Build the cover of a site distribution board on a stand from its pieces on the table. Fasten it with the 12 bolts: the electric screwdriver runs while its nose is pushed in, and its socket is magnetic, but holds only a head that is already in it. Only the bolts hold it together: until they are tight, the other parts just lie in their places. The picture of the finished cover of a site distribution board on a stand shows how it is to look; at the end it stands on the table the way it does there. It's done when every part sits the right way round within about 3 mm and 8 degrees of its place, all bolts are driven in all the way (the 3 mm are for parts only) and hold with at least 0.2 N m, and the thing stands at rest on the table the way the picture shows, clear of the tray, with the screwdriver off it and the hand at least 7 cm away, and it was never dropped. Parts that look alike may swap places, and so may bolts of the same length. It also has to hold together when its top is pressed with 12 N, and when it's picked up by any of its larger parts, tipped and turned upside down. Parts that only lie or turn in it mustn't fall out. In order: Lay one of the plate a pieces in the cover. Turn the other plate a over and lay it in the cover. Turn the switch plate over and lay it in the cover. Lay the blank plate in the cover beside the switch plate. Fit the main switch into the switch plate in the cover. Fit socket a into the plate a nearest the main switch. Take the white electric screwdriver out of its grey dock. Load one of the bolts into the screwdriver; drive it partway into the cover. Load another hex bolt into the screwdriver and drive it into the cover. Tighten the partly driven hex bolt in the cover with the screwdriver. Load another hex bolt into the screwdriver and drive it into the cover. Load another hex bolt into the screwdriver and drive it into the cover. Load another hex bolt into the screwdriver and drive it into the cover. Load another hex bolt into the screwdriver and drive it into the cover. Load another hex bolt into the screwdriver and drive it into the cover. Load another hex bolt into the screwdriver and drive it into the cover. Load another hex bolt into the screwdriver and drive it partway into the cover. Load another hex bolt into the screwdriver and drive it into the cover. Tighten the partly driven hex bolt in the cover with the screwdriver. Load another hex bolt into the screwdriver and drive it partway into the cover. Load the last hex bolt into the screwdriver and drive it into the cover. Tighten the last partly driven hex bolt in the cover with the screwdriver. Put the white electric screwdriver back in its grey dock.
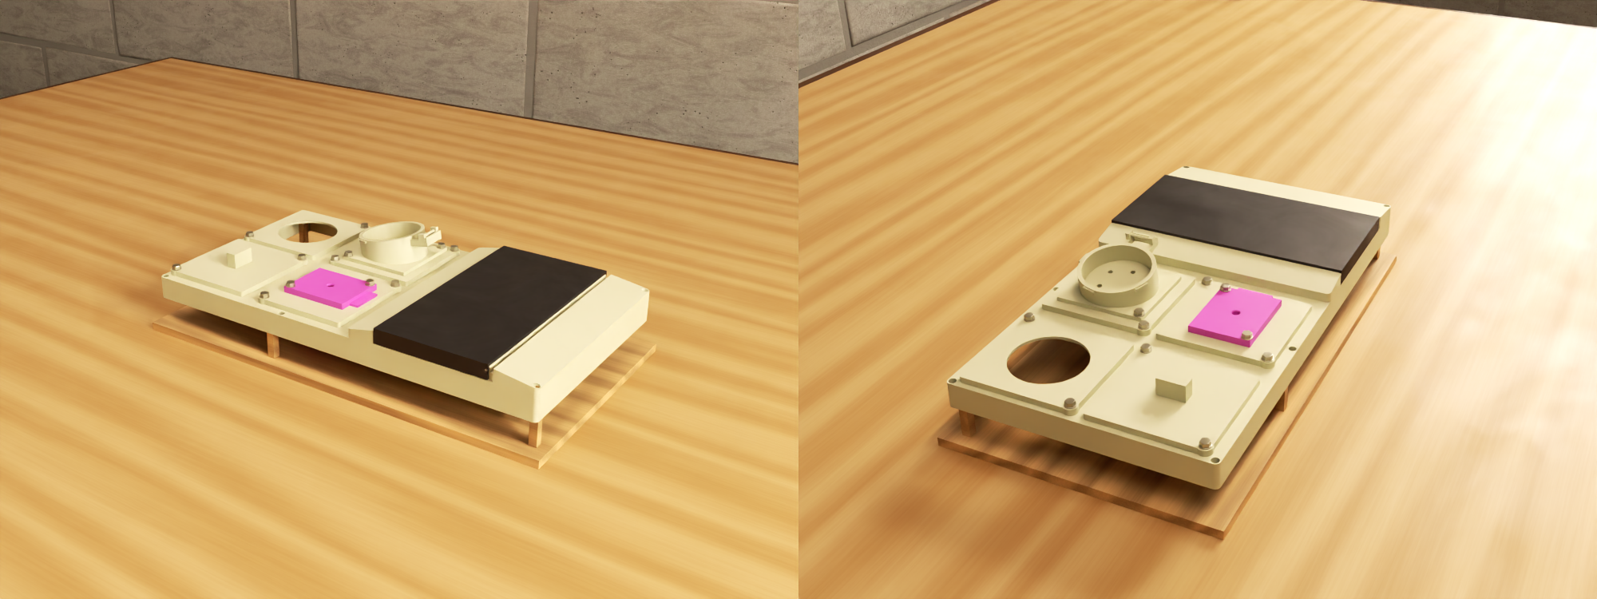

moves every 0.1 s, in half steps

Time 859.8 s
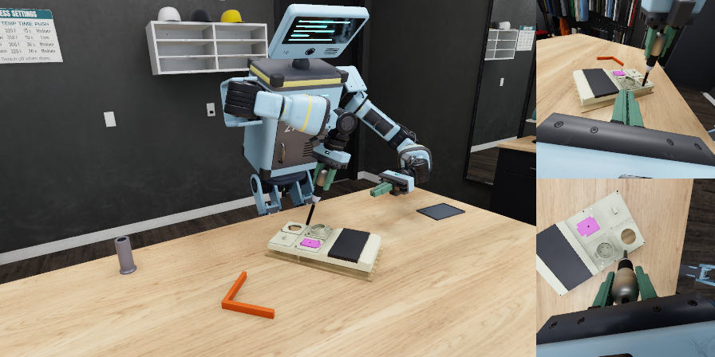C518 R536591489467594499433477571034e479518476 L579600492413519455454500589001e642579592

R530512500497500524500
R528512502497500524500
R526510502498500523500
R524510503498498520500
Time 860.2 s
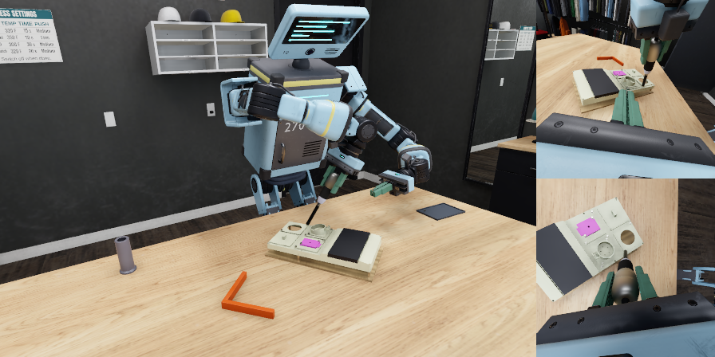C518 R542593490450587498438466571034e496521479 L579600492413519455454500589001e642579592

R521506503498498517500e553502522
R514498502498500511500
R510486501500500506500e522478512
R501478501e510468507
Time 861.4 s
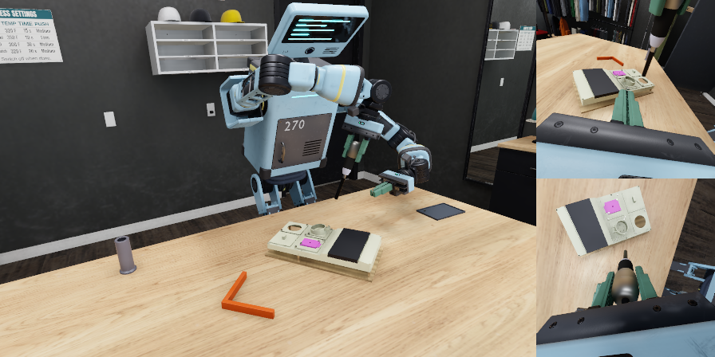C518 R562568492470595496420477555034e503502486 L579600492413519455454500589001e641578592

R554456504506482473500
R554458504506482473500
R554460501509480473500
R552466497509480473500
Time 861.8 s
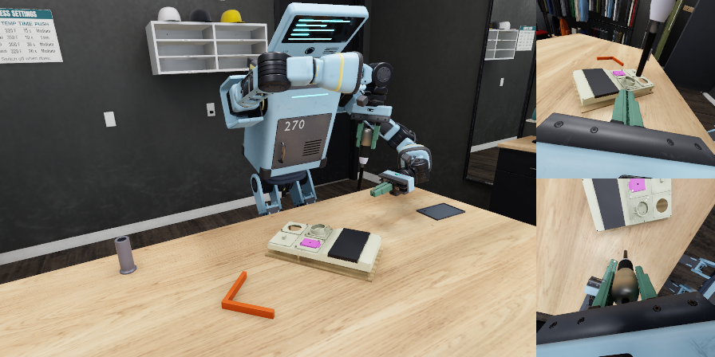C518 R573559493490600498409492542034e502501486 L579600492413519455454500589001e641578592

R545480496505484477500
R530500498502490486500
R516510501501496493500
hold
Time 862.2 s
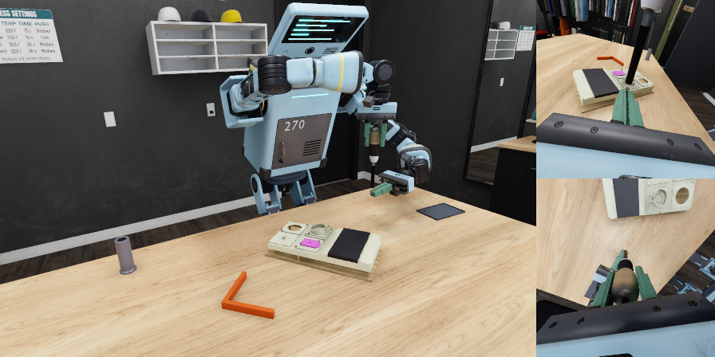C518 R579559492500600500407500536034e502503485 L579600492413519455454500589001e641578592

hold
L500498500
hold
hold
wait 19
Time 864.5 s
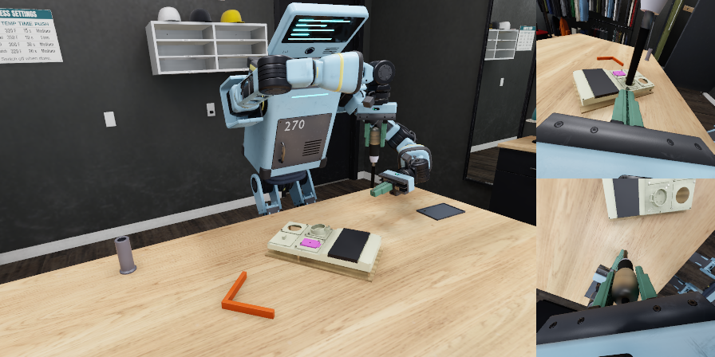C518 R579559492500600500407500536034e502503485 L579600492413519455454500589001e642578592

hold
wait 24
L497496500
L496494499
L497494497
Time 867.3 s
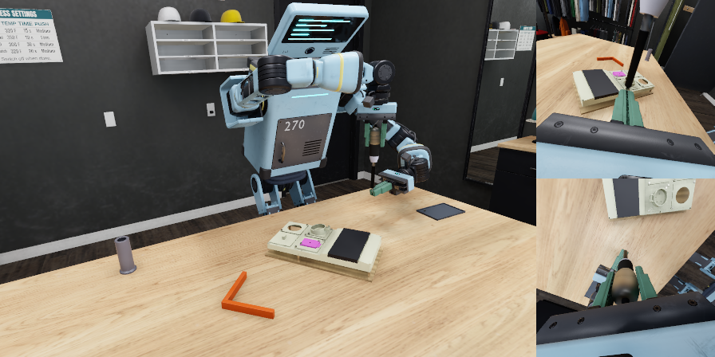C518 R579559492500600500407500536034e502503485 L579599492413519455454500589001e642578592

hold
L499498499
L499498499
L500496500
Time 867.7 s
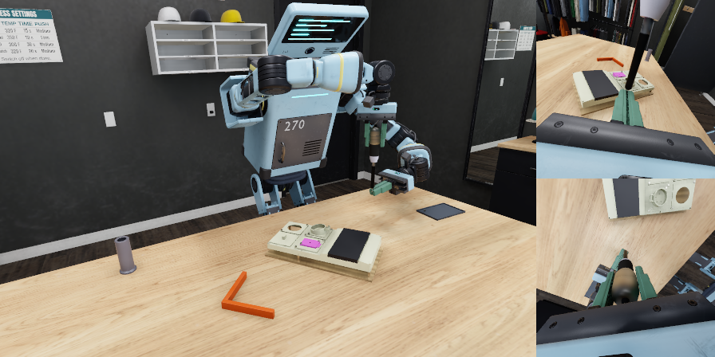C518 R579559492500600500407500536034e502503485 L579598492413519455454500589001e642578592

R500498500500504500500 L500496500
R499500501500518500500
R499500501500534500500 L500496500
R500498500500552500500
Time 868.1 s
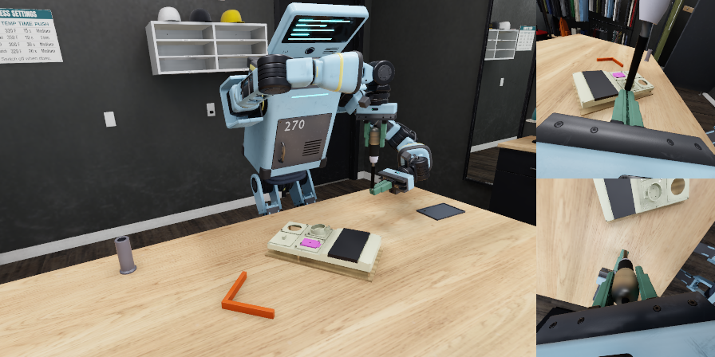C518 R579559492500600499415501552034e502502485 L579598492413519455454500589002e642577592

R500498500501566501500
R500498500501570501500
R500498500500570500500 L500498500
R500498500500570500500
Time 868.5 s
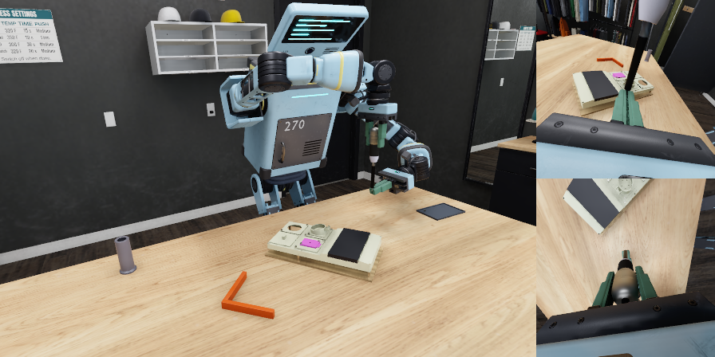C518 R579559492500600500452500588034e502501486 L579598492413519455454500589001e642577592

R500498500500570500500 L500500500
R501498499500572500500 L501500501
R501498499501572501500
R500498500500572500500
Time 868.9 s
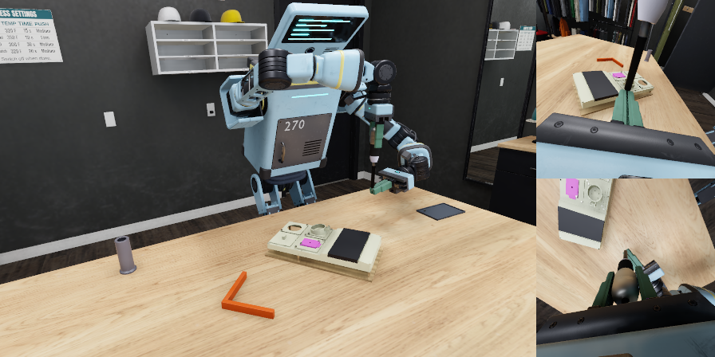C518 R579559492500600501504499600034e503499487 L579598492413519455454500589001e642577592

R500498500500562500500
R499498499500536500500 L500498500
hold
hold
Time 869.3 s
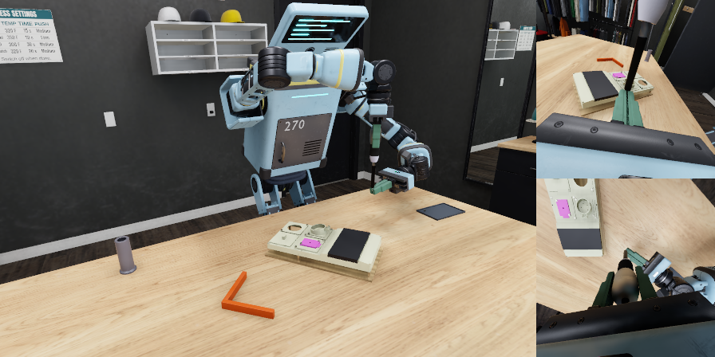C518 R579559492500600500526500597034e502498487 L579597492413519455454500589001e642577592

hold
hold
hold
hold
L500500500
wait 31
L500500500500500500514
L500500500500500500508
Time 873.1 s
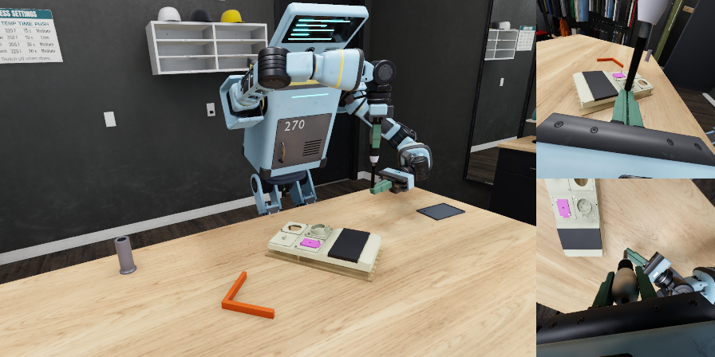C518 R579559492500600500526500597034e502498487 L579597492413519455454500589007e642577592

hold
hold
L503500503
L517504511501498499500
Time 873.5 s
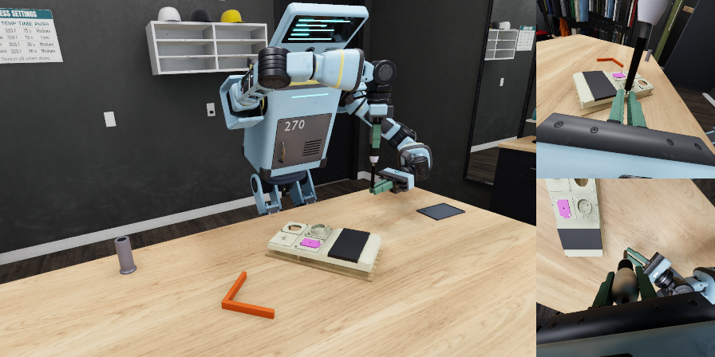C518 R579559492500600500526500597034e502498487 L579597492413519455454500589007e642577592

R497496500 L535508519507494496500
R487490496 L549514524515488492500
R470488491 L553518525522484488500
R447504483e450492483 L550522522524480486500
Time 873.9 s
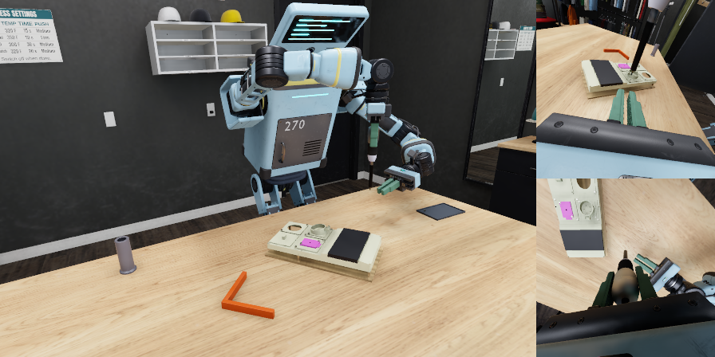C518 R576558491500600500526500597034e499497486 L588600497418529450447494585007e648573599

R427520476 L543522521525480485505
R417526472 L539522523528480485500
R415524470 L542514520526480486500
R413530473 L545520522526480486500
